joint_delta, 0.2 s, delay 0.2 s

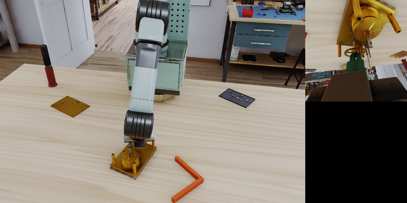R joints -13 68 -9 70 3 81 -10, 461 18 97, -60 -17 -78, 27 -96 0, 3. Camera 1126 196 719, -81 -16 -56, -19 98 0

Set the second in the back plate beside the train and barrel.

R497500495505502490494497
